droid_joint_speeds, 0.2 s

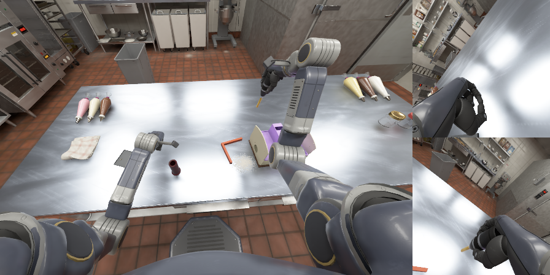R joints 19 57 -5 89 14 -101 -6, 604 -299 331, 14 0 -99, 99 0 14, 27, tips 15 27 124, 23 69 125, 6 69 124, -10 43 56, -22 41 51. L joints 44 21 -60 94 -1 -70 14, 528 210 49, 2 19 -98, -100 5 -2, 0, tips 18 -40 106, 20 -53 108, 6 -44 65, -10 -42 57, -22 -41 52. Torso joints 583. Base. Camera 108 -7 676, 59 -4 -80, -7 -100 0

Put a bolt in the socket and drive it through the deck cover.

[0.02, 0.00, 0.01, -0.01, 0.02, 0.01, -0.02, 0.87, 0.000, 0.000, 0.000, 0.000, 0.000, 0.000, 0.000, 0.000, 0.000, 0.000, 0.000, 0.000, 0.000, 0.000, 0.000, -0.02, 0.01, -0.01, 0.00, -0.02, -0.02, 0.02, 1.00, 0.000, 0.000, 0.000, 0.000, 0.000, 0.000, 0.000, 0.000, 0.000, 0.000, 0.000, 0.000, 0.000, 0.000, 0.000, 0.000, 0.004, 0.278, 0.00]
